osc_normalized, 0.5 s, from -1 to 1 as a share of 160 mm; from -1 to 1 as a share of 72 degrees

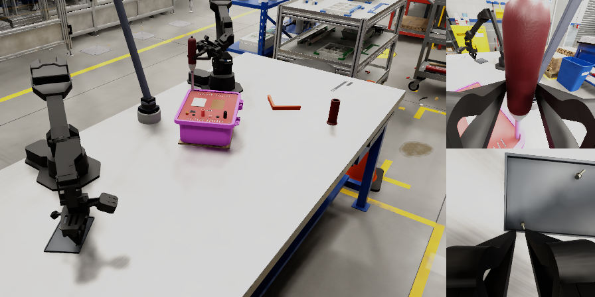R 376 -687 29, 1 0 -100, -65 76 -1, 12. L 111 162 261, -30 -92 -24, -95 32 -4, 35. Camera 1162 -1195 852, -47 72 -52, 83 56 3

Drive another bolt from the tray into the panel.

[0.000, 0.000, 0.000, 0.000, 0.000, 0.000, 0.63, -0.001, -0.002, -0.002, 0.000, 0.000, 0.000, 0.26]
